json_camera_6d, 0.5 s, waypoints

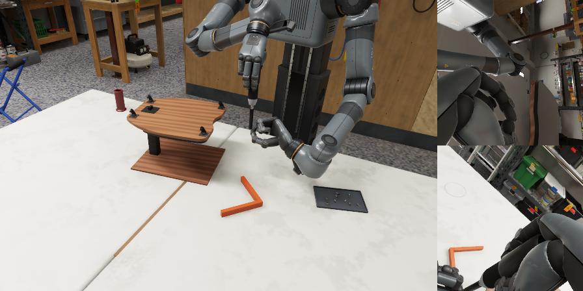R 100 -180 892, -5 87 49, -35 45 -82, 19, tips 17 26 123, 25 63 124, 6 60 124, -14 43 57. L 101 -44 976, -98 -3 18, -10 92 -38, 0, tips 17 -39 107, 24 -51 109, 6 -44 67, -13 -41 59. Base. Camera 1406, 2 -84 -54
{"right": {"position": [0.100, -0.180, 0.892], "rotation": [0.937, 0.215, -0.277, -0.346, 0.448, -0.824], "gripper": 0.019, "thumb": [0.017, 0.026, 0.123], "index": [0.025, 0.063, 0.124], "middle": [0.006, 0.060, 0.124], "ring": [-0.014, 0.043, 0.057]}, "left": {"position": [0.101, -0.044, 0.976], "rotation": [0.154, 0.391, 0.907, -0.099, 0.920, -0.379], "gripper": 0.000, "thumb": [0.017, -0.039, 0.107], "index": [0.024, -0.051, 0.109], "middle": [0.006, -0.044, 0.067], "ring": [-0.013, -0.041, 0.059]}, "base": [0.000, 0.000, 0.000]}

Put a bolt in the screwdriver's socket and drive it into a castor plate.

{"right": {"position": [0.100, -0.181, 0.891], "rotation": [0.937, 0.215, -0.277, -0.347, 0.447, -0.825], "gripper": 0.004, "thumb": [0.022, 0.061, 0.110], "index": [0.023, 0.039, 0.113], "middle": [0.006, 0.047, 0.118], "ring": [-0.013, 0.043, 0.057]}, "left": {"position": [0.095, -0.043, 0.970], "rotation": [0.154, 0.391, 0.907, -0.099, 0.920, -0.379], "gripper": 0.000, "thumb": [0.019, -0.043, 0.105], "index": [0.024, -0.048, 0.107], "middle": [0.006, -0.044, 0.067], "ring": [-0.013, -0.041, 0.059]}, "base": [0.000, 0.000, 0.000]}
